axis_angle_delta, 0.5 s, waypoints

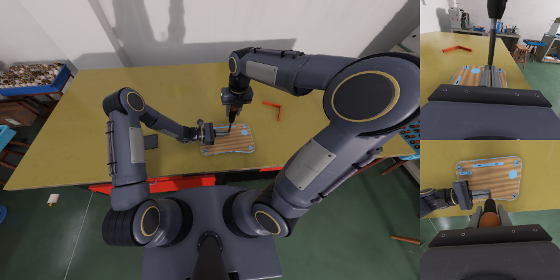R 441 -141 256, 0 0 -100, 1 -100 0, 34. L 439 -131 101, 1 -100 -9, -100 -1 1, 3. Base. Camera 41 -6 718, 51 -4 -86, -9 -100 0

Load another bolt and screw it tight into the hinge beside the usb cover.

right position: 0.3 0.1 2.4; rotation: 0.21 0.28 -0.94 0.5; gripper: 2.4
left position: 0.0 0.0 0.1; rotation: -1.00 0.06 0.05 0.3; gripper: 0.5
base: 0.0 0.0 0.0
